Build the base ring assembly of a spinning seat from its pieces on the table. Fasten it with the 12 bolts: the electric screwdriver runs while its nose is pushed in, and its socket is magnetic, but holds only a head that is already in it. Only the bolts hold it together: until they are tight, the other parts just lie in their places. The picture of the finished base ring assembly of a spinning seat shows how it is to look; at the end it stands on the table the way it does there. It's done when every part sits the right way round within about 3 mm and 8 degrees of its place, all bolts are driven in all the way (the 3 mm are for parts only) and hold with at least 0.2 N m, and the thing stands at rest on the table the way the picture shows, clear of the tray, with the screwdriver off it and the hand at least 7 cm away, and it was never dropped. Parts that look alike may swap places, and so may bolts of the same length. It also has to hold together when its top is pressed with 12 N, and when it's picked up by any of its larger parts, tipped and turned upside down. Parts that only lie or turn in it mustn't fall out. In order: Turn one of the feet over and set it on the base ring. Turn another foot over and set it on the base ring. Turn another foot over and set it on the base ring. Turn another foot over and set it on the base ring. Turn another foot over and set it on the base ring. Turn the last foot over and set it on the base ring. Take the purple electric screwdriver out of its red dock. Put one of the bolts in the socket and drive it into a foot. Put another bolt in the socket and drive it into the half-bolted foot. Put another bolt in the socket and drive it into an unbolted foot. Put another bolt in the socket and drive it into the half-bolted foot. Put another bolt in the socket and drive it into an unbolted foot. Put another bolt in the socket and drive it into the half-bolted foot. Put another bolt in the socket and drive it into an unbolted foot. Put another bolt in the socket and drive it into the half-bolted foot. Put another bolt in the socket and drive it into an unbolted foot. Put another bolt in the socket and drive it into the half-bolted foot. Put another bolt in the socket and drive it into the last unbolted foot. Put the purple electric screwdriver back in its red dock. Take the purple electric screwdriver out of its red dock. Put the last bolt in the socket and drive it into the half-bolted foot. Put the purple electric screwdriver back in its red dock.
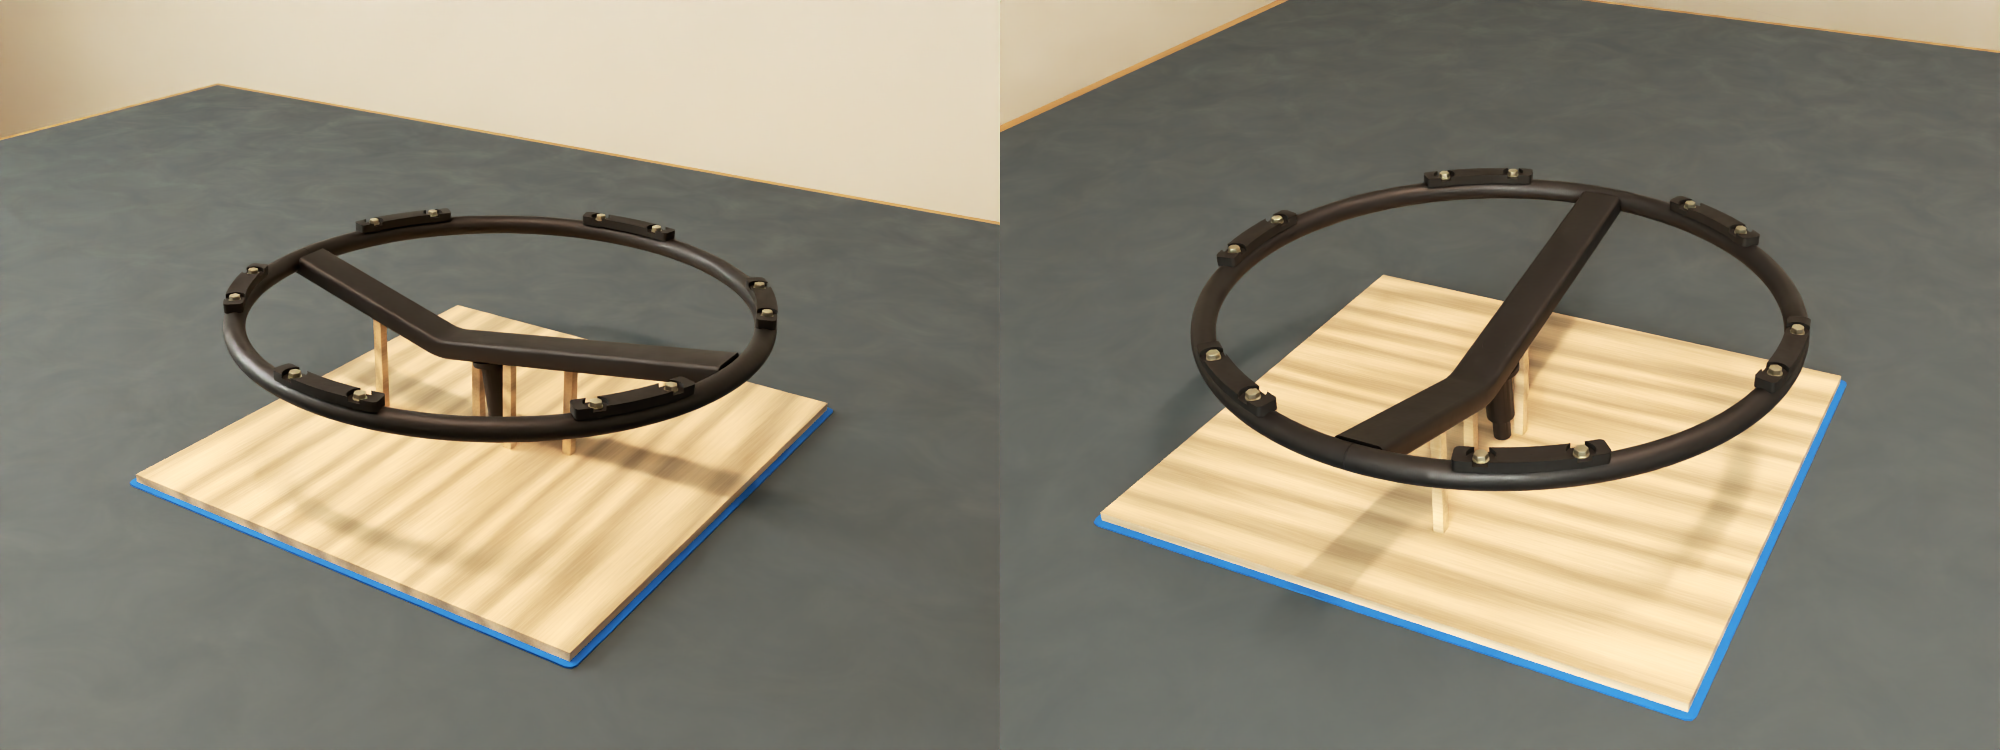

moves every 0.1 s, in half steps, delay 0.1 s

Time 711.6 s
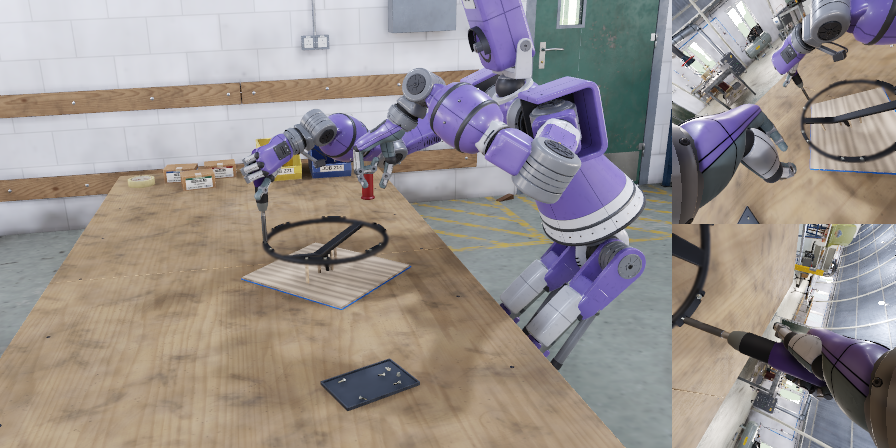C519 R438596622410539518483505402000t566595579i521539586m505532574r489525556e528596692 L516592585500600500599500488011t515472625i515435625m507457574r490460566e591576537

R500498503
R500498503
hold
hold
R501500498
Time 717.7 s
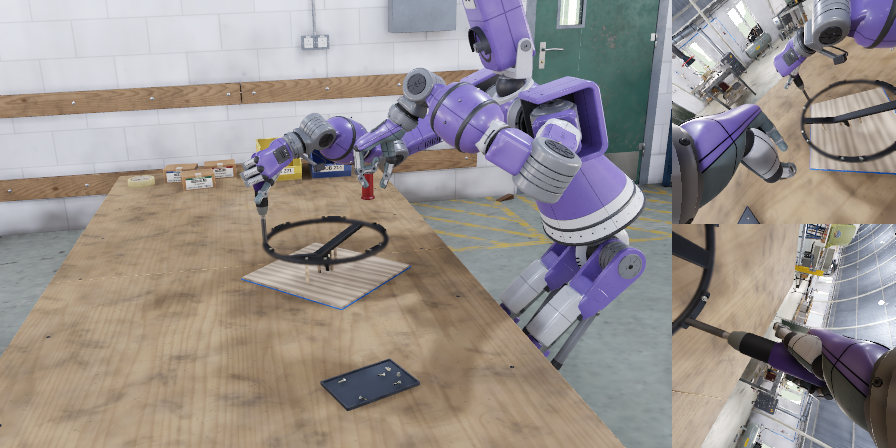C519 R438599622410540517484505401000t566595579i521539586m505532574r489525556e529598693 L516592585500600500599500488011t515472625i515435625m507457574r490460566e591576537

Rm500502491
hold
hold
R497510500
hold
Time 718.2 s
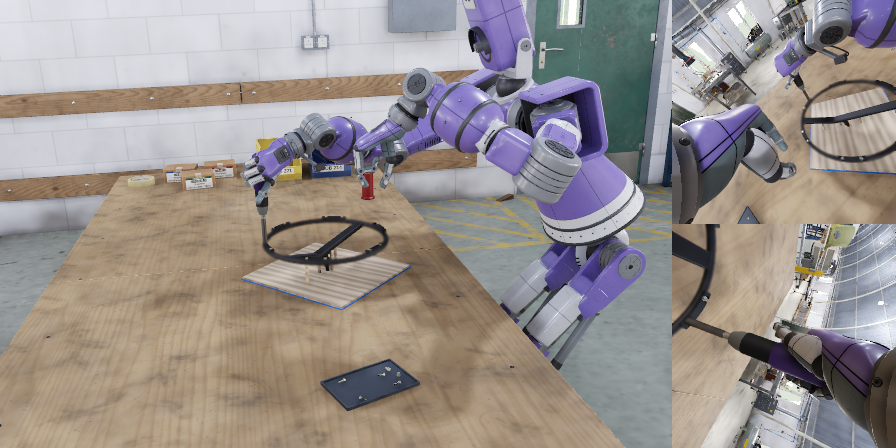C519 R438599622410540517484505401000t566595579i521540586m505532574r488525556e529598693 L516592585500600500599500488011t515472625i515435625m507457574r490460566e591576537

hold
R499510502
hold
hold
hold
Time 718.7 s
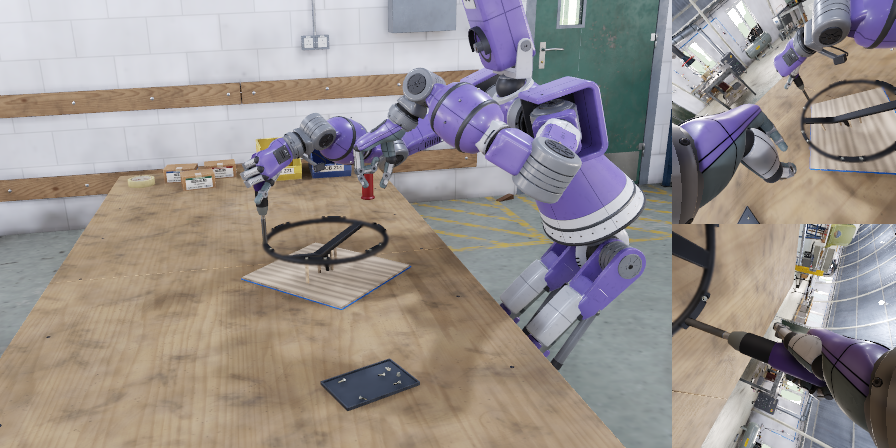C519 R438599622410540517483505401000t566595579i521539586m505531574r488525556e529598692 L516592585500600500599500488011t515472625i515435625m507457574r490460566e591576537

hold
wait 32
R499508502
R499504502
R499500502
R499496502
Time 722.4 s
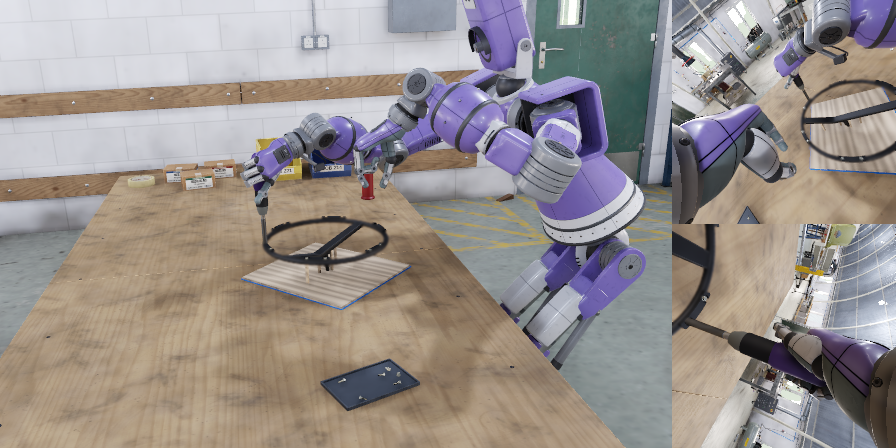C519 R438599622410540517483505402000t566595579i521539586m505531574r489525556e529597692 L516592585500600500599500488011t515472625i515435625m507457574r490460566e591576537

R500492500
R503486497
R508478488
R510478480
R511488472
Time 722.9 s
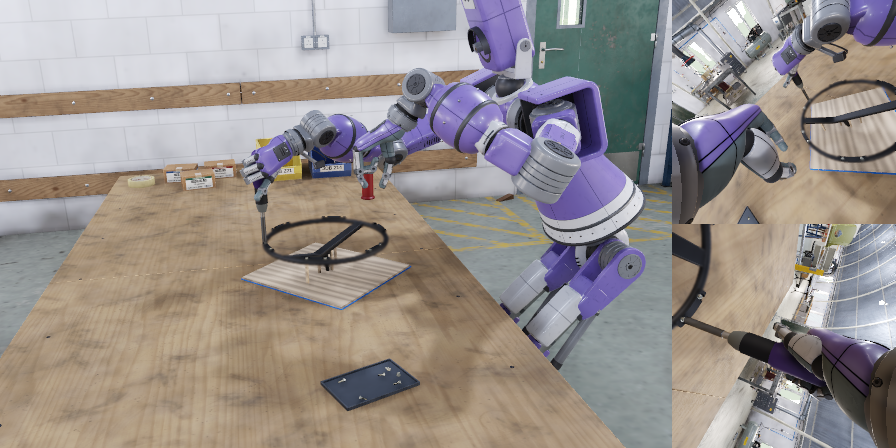C519 R439596621410539517483505402000t566595579i521540586m505531574r489525556e528596691 L516592585500600500599500488011t515472625i515435625m507457574r490460566e591576537

R512496471
R514500472
R511502475
R510502480e501494490
R508500485
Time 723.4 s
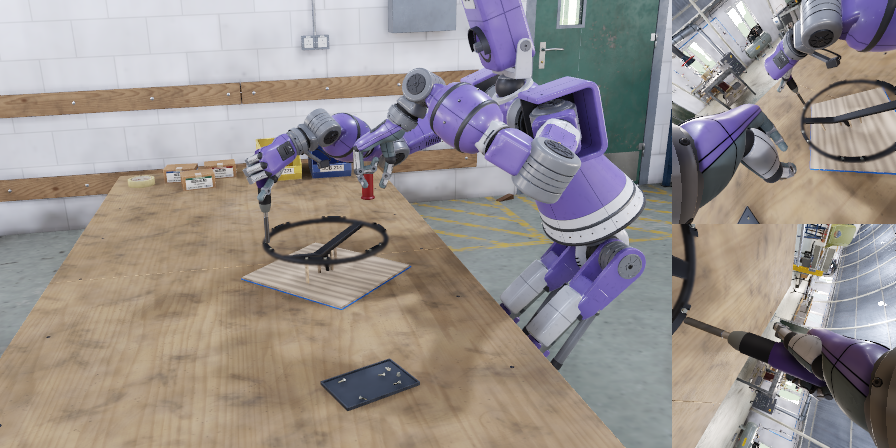C519 R441595615410539518483505402000t566595579i521540586m505531574r489525556e529595687 L516592585500600500599500488011t515472625i515435625m507457574r490460566e591576537

R505498491
hold
hold
hold
hold
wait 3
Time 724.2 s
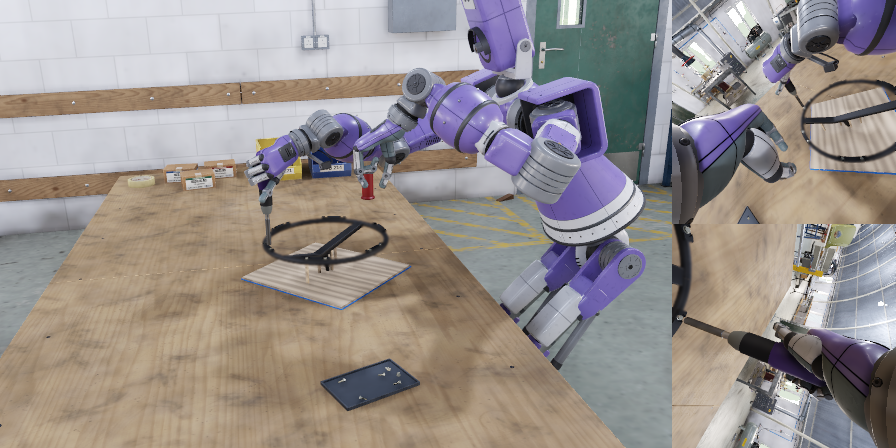C519 R442595613410539518483505402000t566595579i521540586m505531574r489525556e529594685 L516592585500600500599500488011t515472625i515435625m507457574r490460566e591576537

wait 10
R502500501
R504500501
R506504500
R503506500
R502508501
R500506500
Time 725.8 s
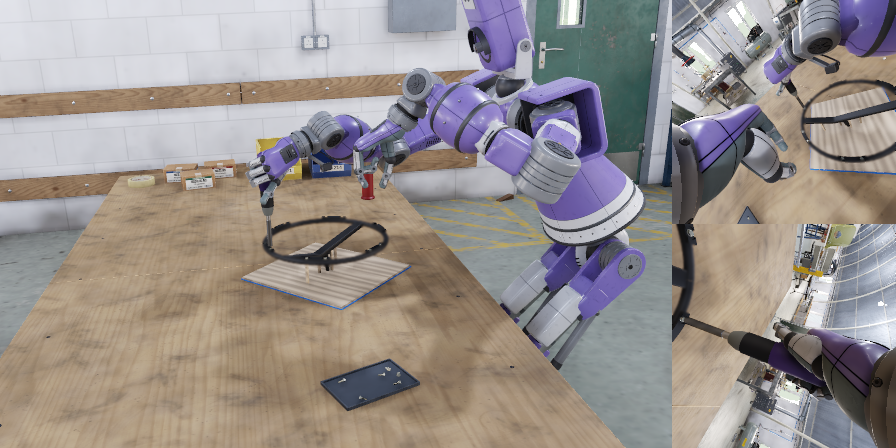C519 R443597613410539518483505402000t566595579i521540586m505531574r489525556e529596686 L516592585500600500599500488011t515472625i515435625m507457574r490460566e591576537

R501504498
R501502498
hold
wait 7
R500500500
R499500502
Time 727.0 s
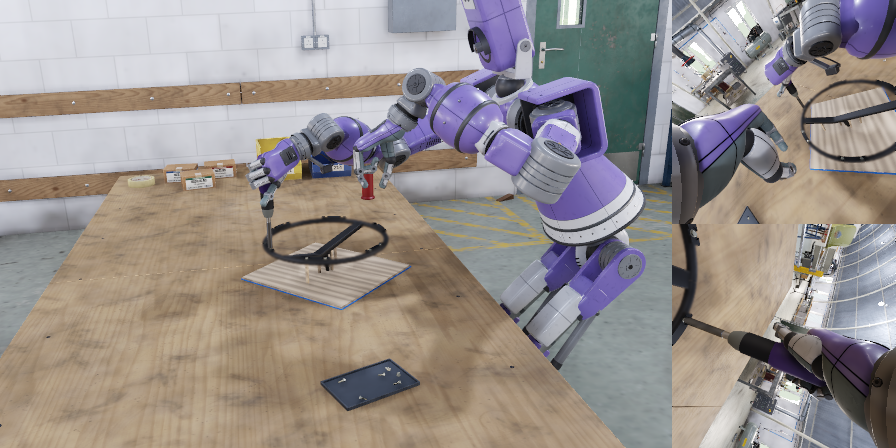C519 R443598613410539518483505402000t566595579i521540586m505531574r489525556e530596686 L516592585500600500599500488011t515472625i515435625m507457574r490460566e591576537

hold
R499502502
R497504500
R497508500
R497510500
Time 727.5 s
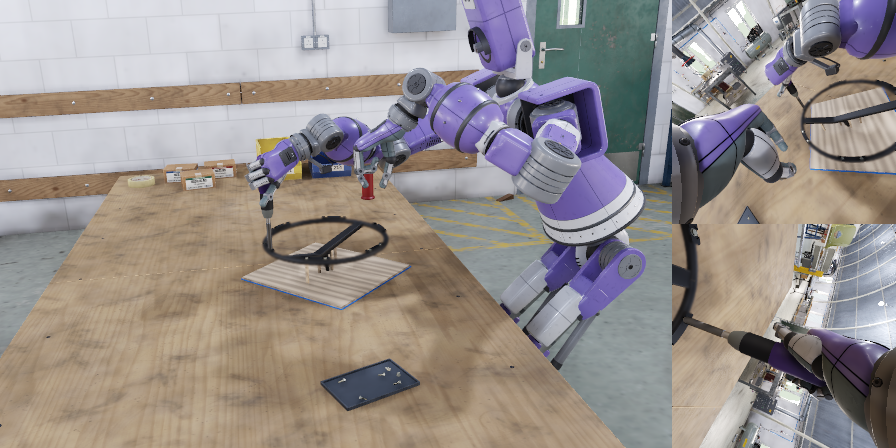C519 R442598613410540517483505402000t566595579i521539586m505531574r489525556e530596686 L516592585500600500599500488011t515472625i515435625m507457574r490460566e591576537

R496512502
hold
R499508502
hold
hold
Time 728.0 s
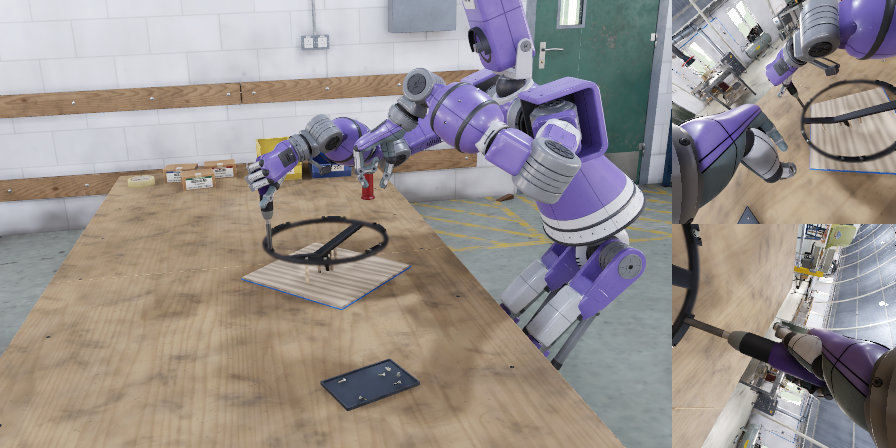C519 R442599613410540517483505401000t566595579i521539586m505531574r489525556e530596686 L516592585500600500599500488011t515472625i515435625m507457574r490460566e591576537

R500506503
hold
hold
hold
hold
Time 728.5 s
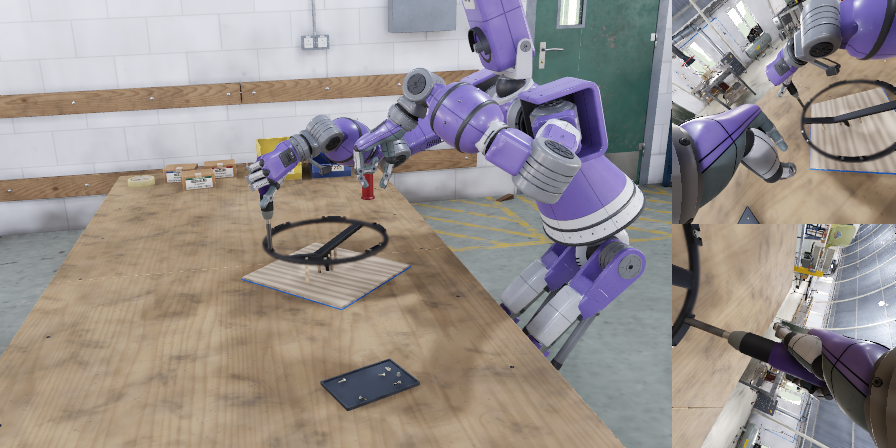C519 R442599613410540517483505402000t566595579i521540586m505531574r489525556e530596686 L516592585500600500599500488011t515472625i515435625m507457574r490460566e591576537

R497506500
hold
R497506500
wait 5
R500508500
R500510500
hold
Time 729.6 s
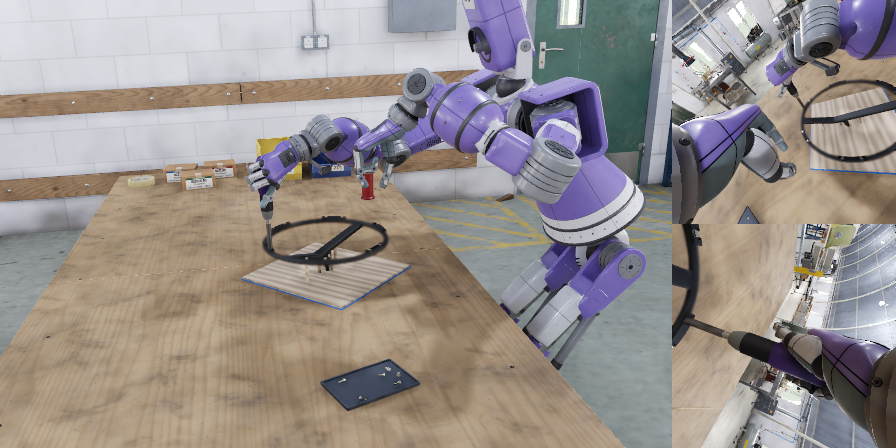C519 R442599613410540517483505402000t566595579i521540586m505531574r489525556e530596686 L516592585500600500599500488011t515472625i515435625m507457574r490460566e591576537

hold
hold
hold
hold
hold
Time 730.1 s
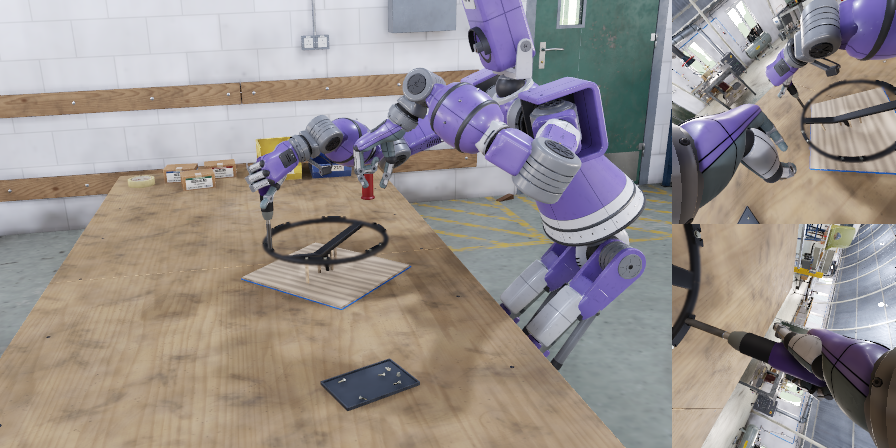C519 R442599613410540517484505401000t566595579i521540586m504531574r488525556e530596686 L516592585500600500599500488011t515472625i515435625m507457574r490460566e591576537

hold
hold
hold
hold
hold
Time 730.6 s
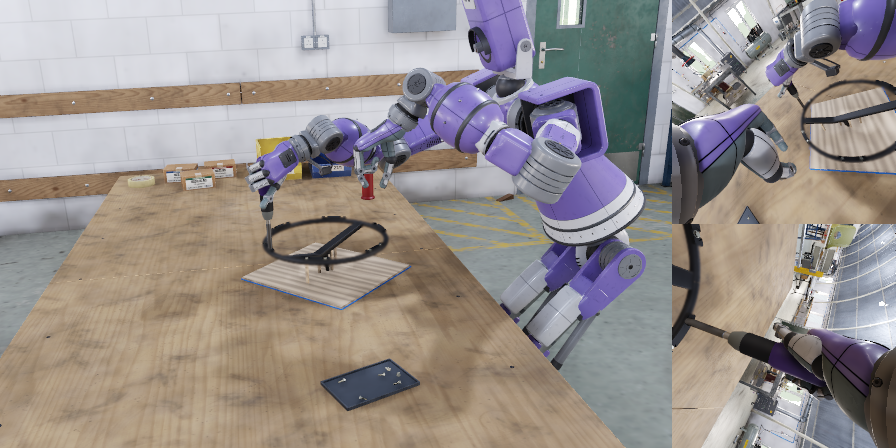C519 R442599613410540517483505402000t566595579i521540586m504531574r488525556e530596686 L516592585500600500599500488011t515472625i515435625m507457574r490460566e591576537

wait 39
R499506502
R499502502
R499496502
R499492502
R499484502
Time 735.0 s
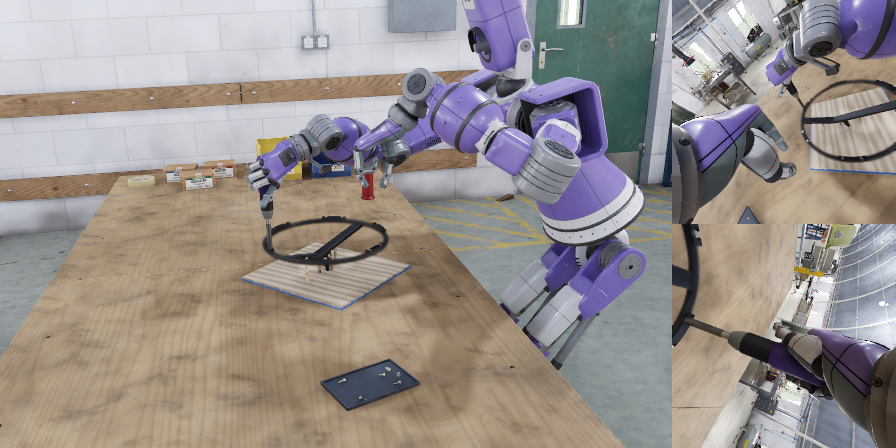C519 R442598613410540517483505402000t566595579i521540586m505532574r489525556e530596686 L516592585500600500599500488011t515472625i515435625m507457574r490460566e591576537

R500474500
R506458500499498502500
R516454500500494500500e491480513 L502500501
R538454502500484500500
R571464501501468498500
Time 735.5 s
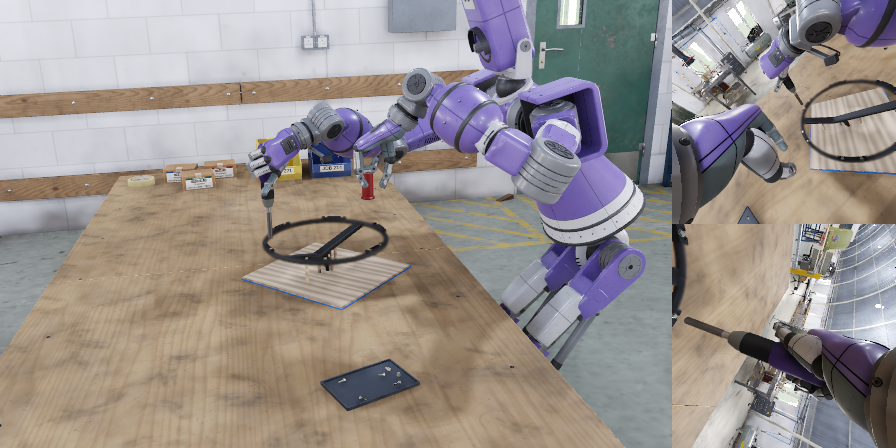C519 R445589613409539513488505401000t566595579i521540586m505532574r489525556e528593689 L516592585500600500599500488011t515472625i515435625m507457574r490460566e591576537

R594472500500456497500
R598474501500450497500
R599472499501448498500
R600472498501448498500
R600474495500450497500
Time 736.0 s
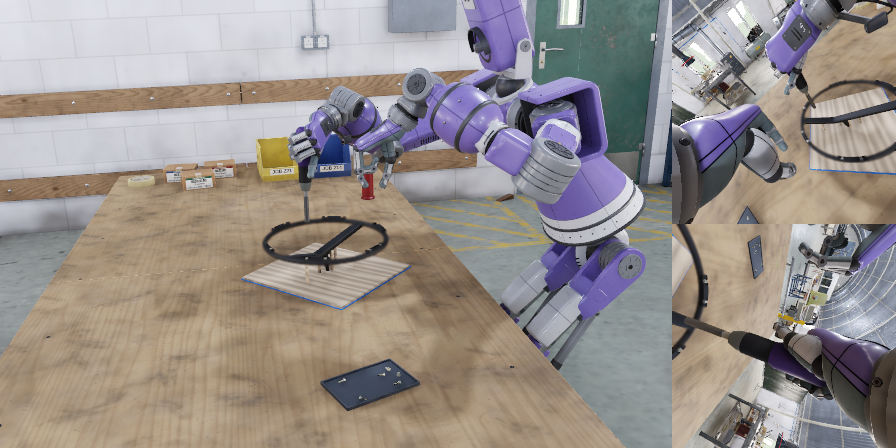C519 R471582611411539474530506405000t566595579i521540586m505531574r489525556e527596705 L516592585500600500599500488011t515472625i515435625m507457574r490460566e591576537

R596476494500452497500
R579482495500462497500
R555486498500472497500
R530492500501484498500
R513496501
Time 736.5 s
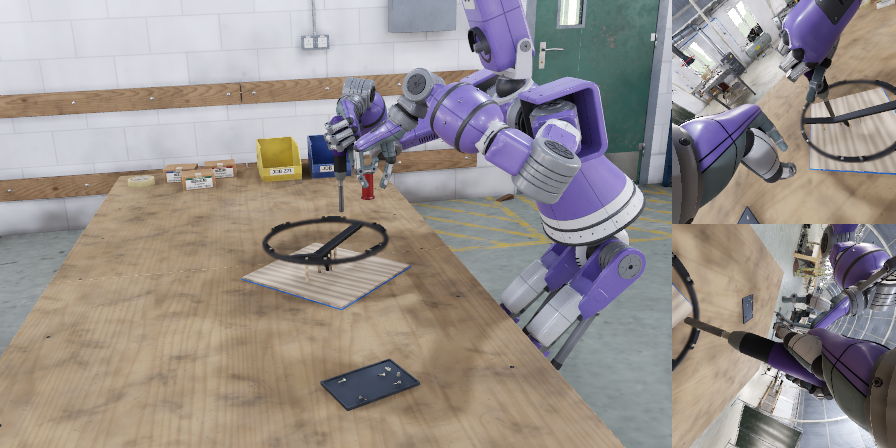C519 R488578610423539450557506418000t566595579i521540586m505531574r489524555e527596711 L516592585500600500599500488011t515472625i515435625m507457574r490460566e591576537

hold
R500500500
hold
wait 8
B494500500
B486500500
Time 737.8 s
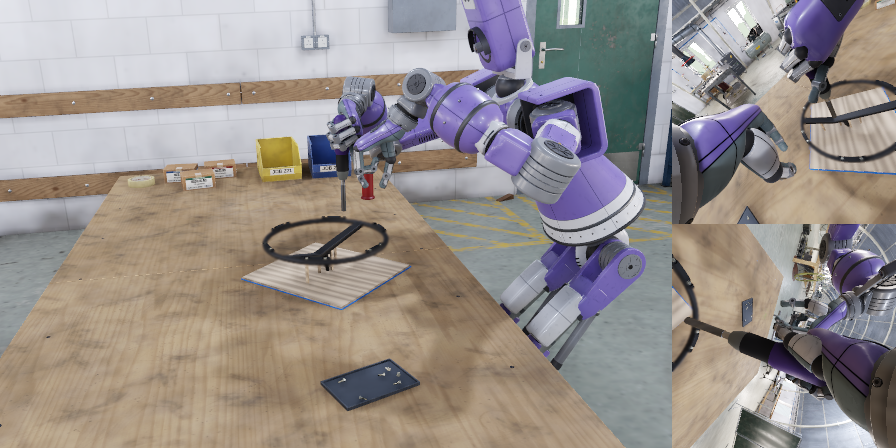C519 R489578609423539449557506418000t566595579i521540586m505531574r489524555e528596711 L516592585500600500599500488011t515472625i515435625m507457574r490460566e591576537

B482500500
B488500501
B496502501
B501505500
B502509499
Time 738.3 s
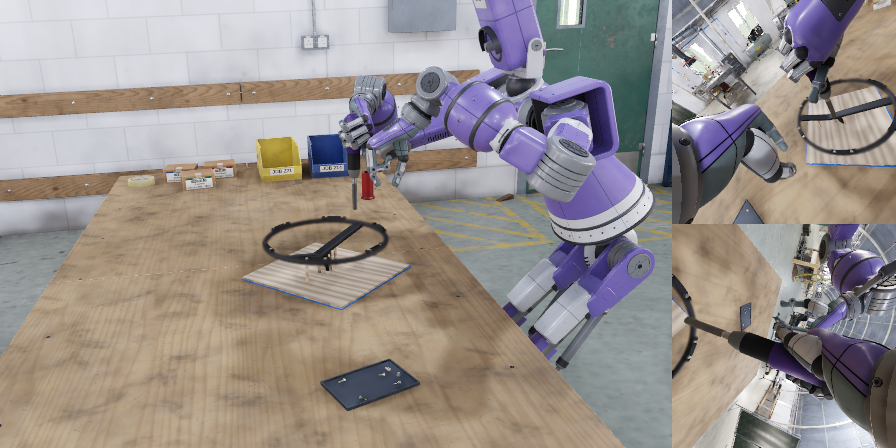C519 R494578610423539449557506418000t566595579i521540586m505531574r489524555e532596711 L521592586500600500599500488011t515472625i515435625m507457574r490460566e596576537

B501513500
B500517500
B499521500
B500525500
B500528500
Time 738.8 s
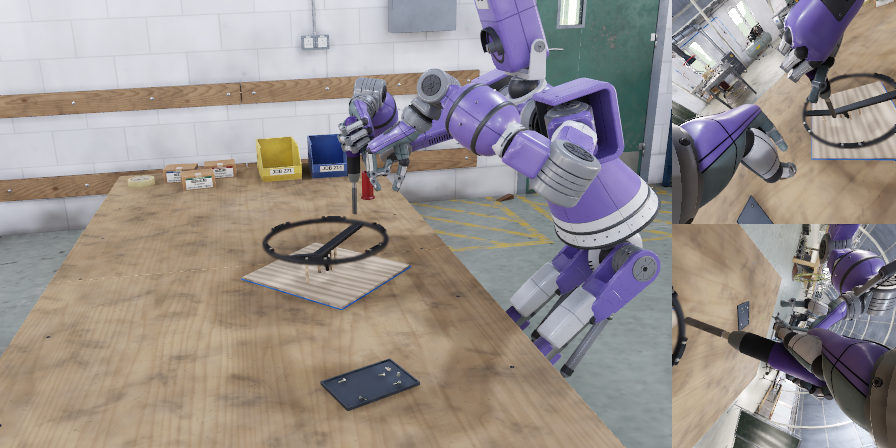C519 R496578601423539449557506418000t566595579i521540586m505531574r489524555e534596702 L523592576500600500599500488011t515472625i515435625m507457574r490460566e598576528

B500530500
B500532500
B500535500
B500537500
B500539500
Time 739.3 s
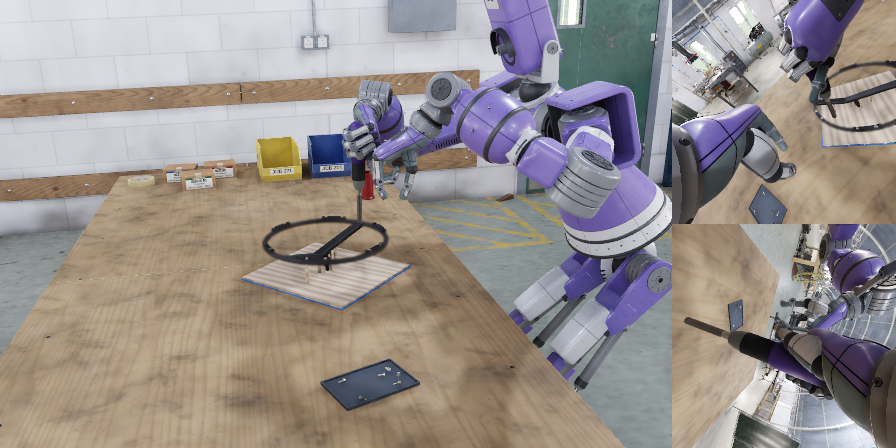C519 R498578584423539449557506418000t566595579i521540586m505531574r489524555e537596685 L525592560500600500599500488011t515472625i515435625m507457574r490460566e600576511

B500539500
B500541500
B500540500
B500541500
B500540500
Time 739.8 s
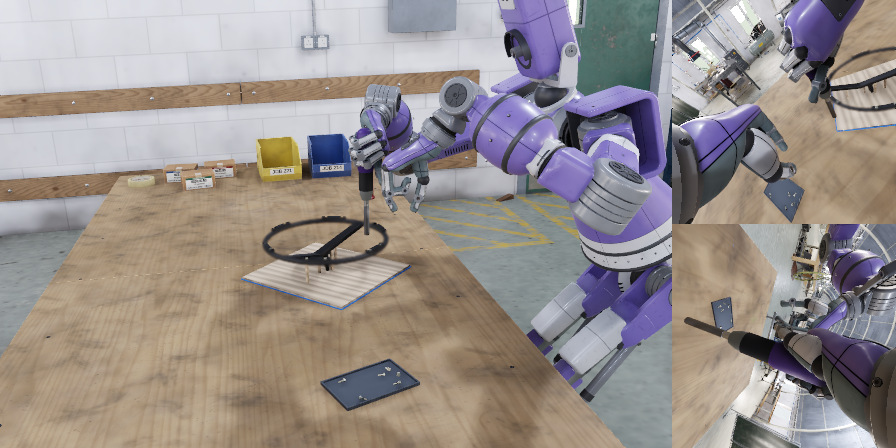C519 R502578563423539449557506418000t566595579i521540586m505531574r489524555e540596664 L529592539500600500599500488011t515472625i515435625m507457574r490460566e604576491

B500539500
B500538500
B500535500
B500534500
B500531500
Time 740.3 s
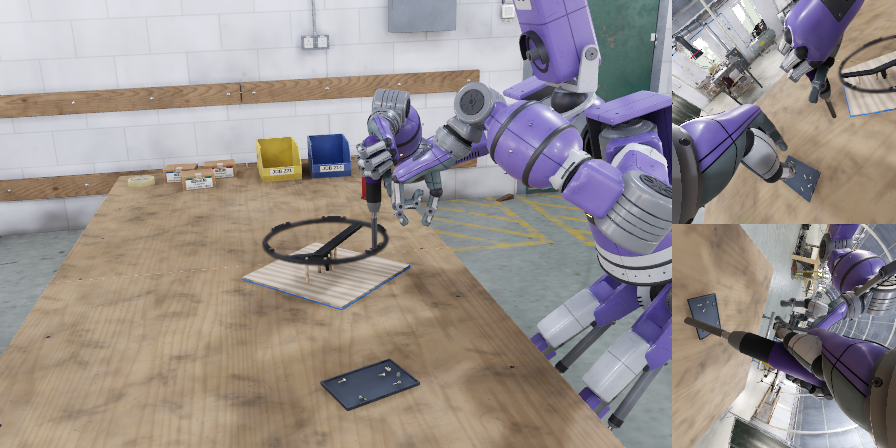C519 R505578544423539449557506418000t566595579i521540586m505531574r489524555e543596645 L532592520500600500599500488011t515472625i515435625m507457574r490460566e607576472

B500529500
B500526500
B500522500
B500519500
B500515500
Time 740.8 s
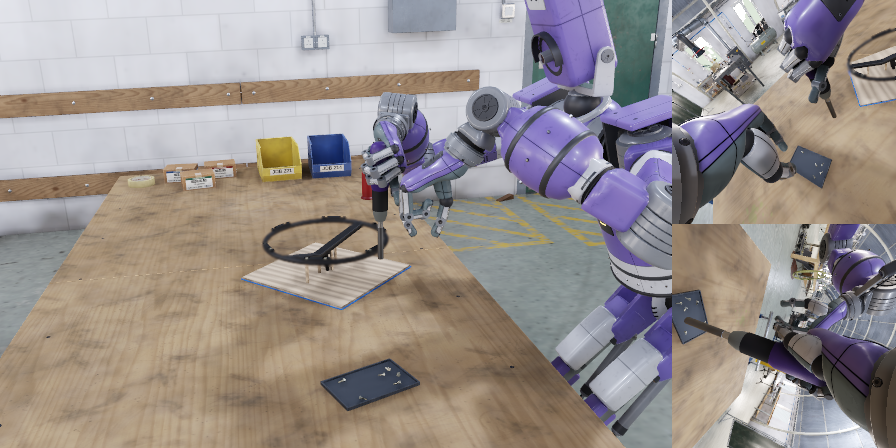C519 R507578531423539449557506418000t566595579i521540586m505531574r489524555e545596633 L534592507500600500599500488011t515472625i515435625m507457574r490460566e609576459

B500512500
B500507500
hold
hold
hold
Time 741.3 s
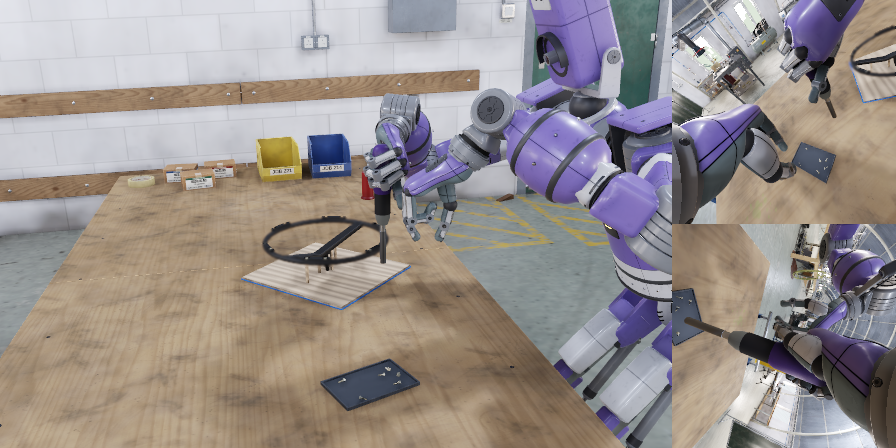C519 R507578528423539449557506418000t566595579i521540586m505531574r489524555e546596629 L534592504500600500599500488011t515472625i515435625m507457574r490460566e610576456

hold
hold
hold
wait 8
Lt499503500i499496501
Lt499513502i499484502
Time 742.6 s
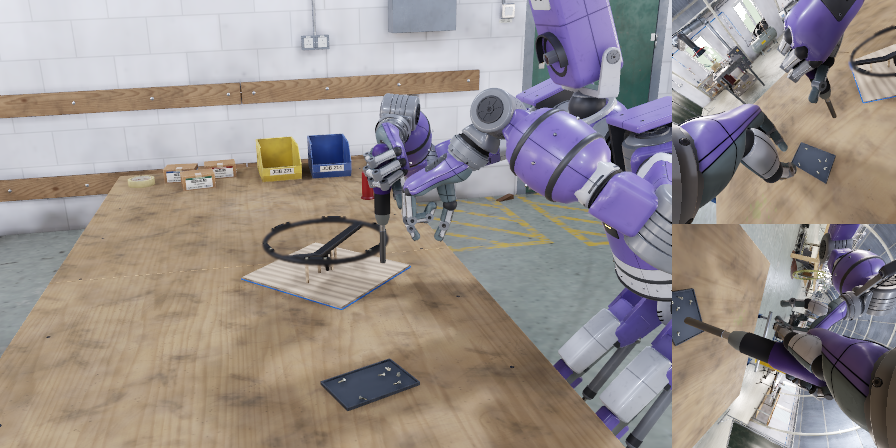C519 R507578528423539449557506418000t566595579i521540586m505531574r489524555e546596629 L534592504500600500599500488012t515472625i515434625m507457574r490460566e609576456

Lt499528501i499472501
Lt500534499i500467498
Lt501527496i501476496
Lt501515497
hold
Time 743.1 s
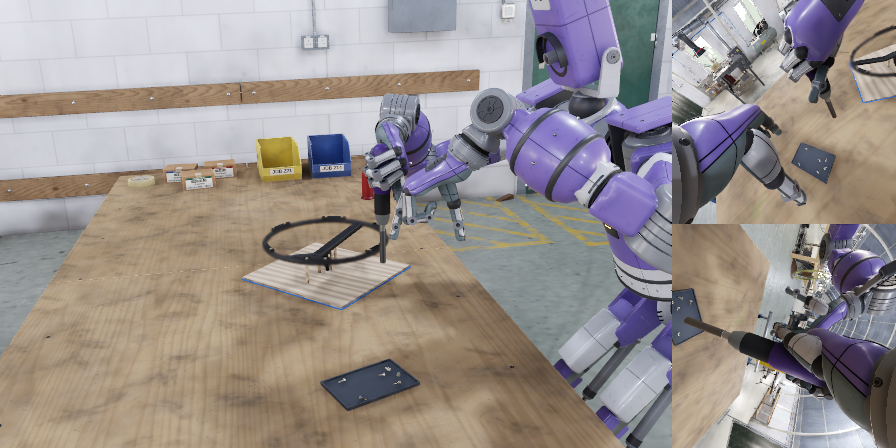C519 R507578528423539449557506418000t566595579i521540586m505531574r489524555e546596629 L534592504500600500599500488069t515510623i515395624m507457574r490460566e609576456

hold
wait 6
R500496500 L500502500t500498501i500509502
R502486501 L499512502500492500500t500492501i500515502
R502472504 L496528502500482500500t500488501i500517496
R498460514 L487554502500468500500t500487501i500513491
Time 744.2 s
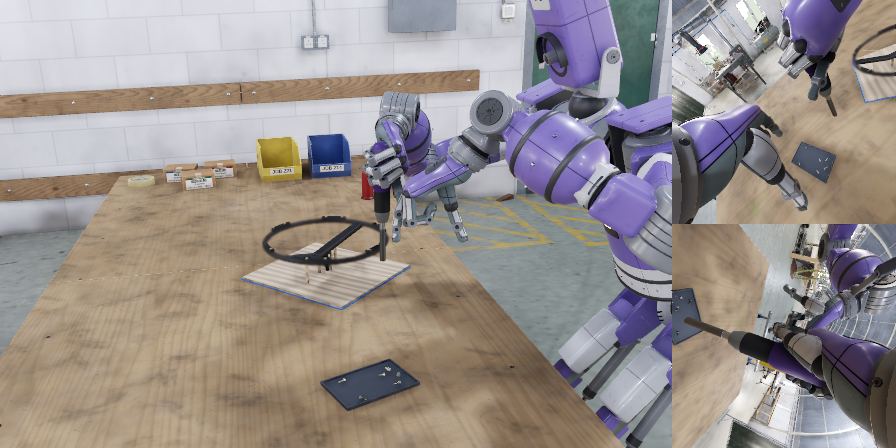C519 R508576529423539449557506418000t566595579i521540586m505531574r489524555e545594629 L534595504500600500600500494058t515506624i515410625m507457574r490460566e609577456

R492458530 L479576500500454500500i501511484
R483474562 L476594500500444500500i501510487
R477496589 L475602502500438500500t500499497i501510492
R473506607 L476608503500436500500t500495493i501510498
R474506605 L479606503499436502500t500489486i501511500e456550535
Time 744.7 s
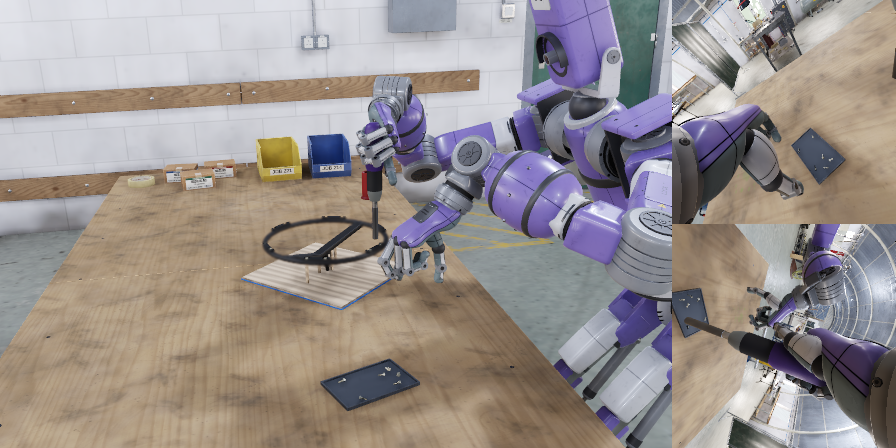C519 R503571545423539449557506418000t566595579i521540586m505531574r489524555e546593641 L528618505500600501591499541037t516495623i517428608m507457574r490460566e602588461

R473510607 L477608499499434502500t500489484i501512500
R471514605 L473602495497434500500t501490488i501505500
R471514605 L473602497498436499500t501491495i501505500
R475510601501500498500 L476598500500440500500t501490498
R480510602 L483588501499452502500t501490500e470544546
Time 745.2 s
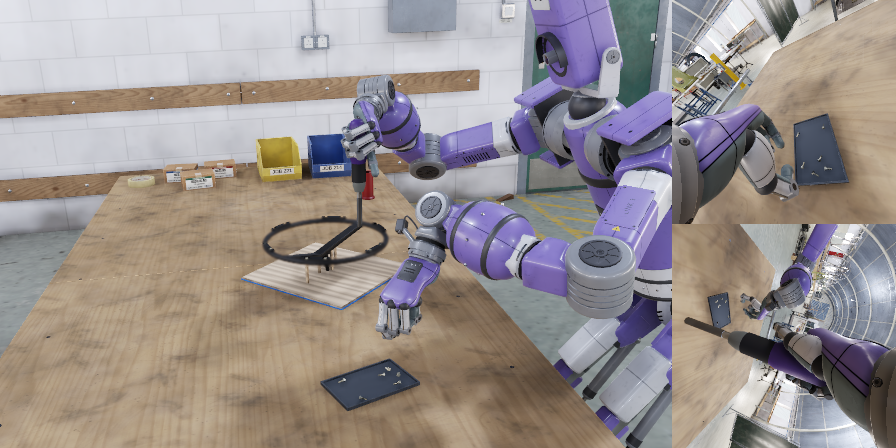C519 R496574572423539449557506418000t566595579i521540586m505531574r489524555e554596659 L522644504500600501555499584014t517477607i518439608m507457574r490460566e591602473

R480510605 L487574499497468500500t501489500
R483510605 L493552499499484502500t500497498i500505497m500500499
R481510606 L498538499t501491495i502512493m500500497r500500497
R480510602 L500520497500500500500t502485491i504517489
R477510589 Lt502486493i503512493m500500497r500500497
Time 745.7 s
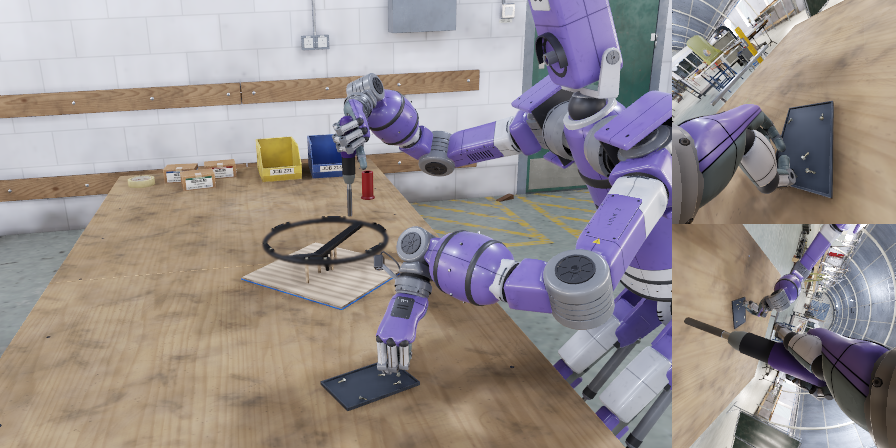C519 R491577599423539449557506418000t566595579i521540586m505531574r489524555e562597671 L520657504500600500541500591000t518463603i520450602m507457572r490459563e589608478

R483508565 Lt500505504i498489506m499500502r500500503
R488504540 Lt499504503i498490505
R495502517 Lt499505504m500500502
R498500506 Lm500500502
Lm500500501
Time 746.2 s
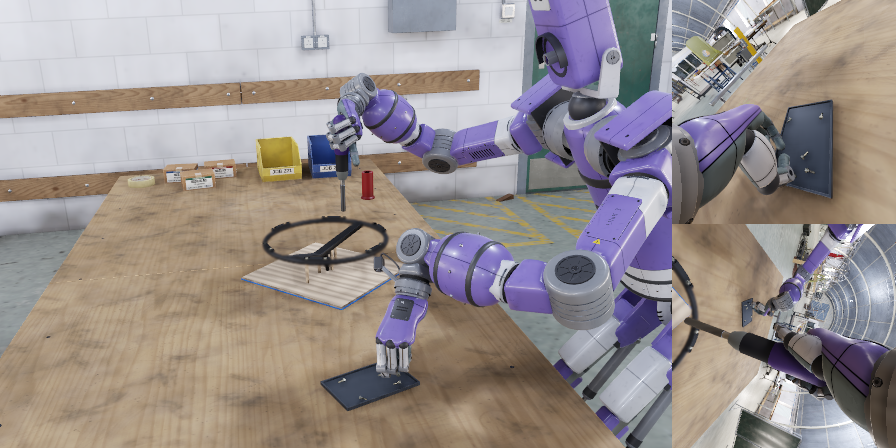C519 R489578609424540449557506418000t566595579i521540586m505531574r489524555e564597674 L520657504500600500542500591003t518466606i518440607m506457573r490459566e589608478

hold
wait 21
Li500499500
L495502506500496500500
L487506512500492500500
L480510520500488500500
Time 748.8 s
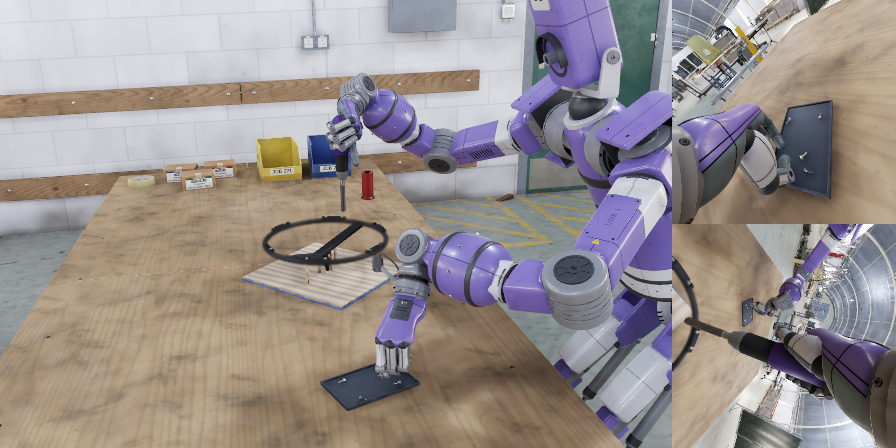C519 R489578609423540449557506418000t566595579i521540586m505531574r489524555e564597674 L519658505500600500540500592004t517467607i518439608m506457574r490459566e587608480

L477514520500484500500
L483516517500486500500
L491518508
L499514502
hold
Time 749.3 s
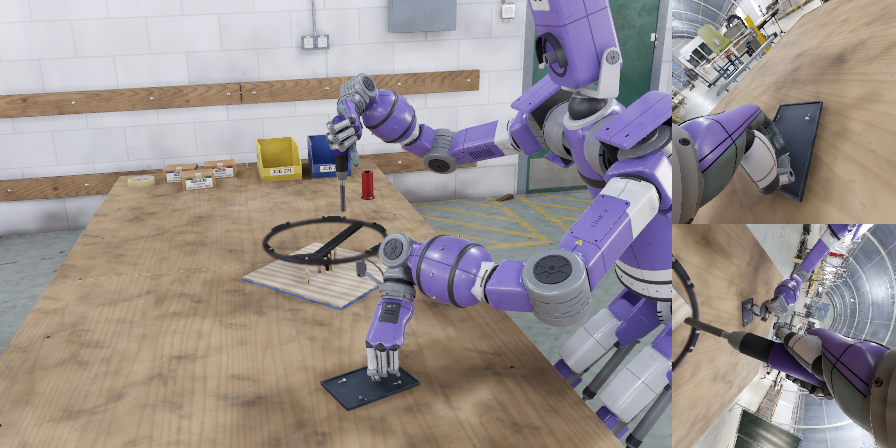C519 R488578609423540449557506418000t566595579i521540586m505531574r489524555e564597674 L515662508500600500531500595004t517467607i518439608m506457574r490459566e583610486

hold
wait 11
L500502500
L500504500
L500504500
L500504500
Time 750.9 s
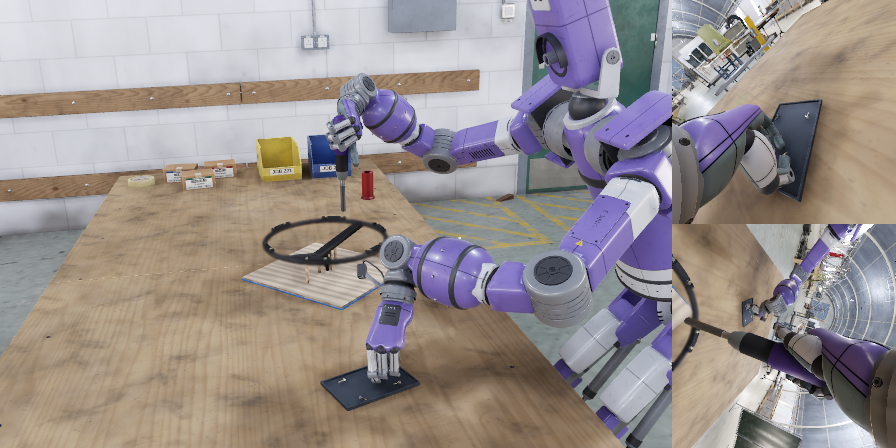C519 R488578609423540449557506418000t566595579i521540586m505531574r489524555e564597674 L515662508500600500532500595004t517467607i518439608m506457574r490459566e583611486

L500504500
L498504499
L500500500
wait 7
L500502500
hold
Lt500496500i500504501
Lt500495500
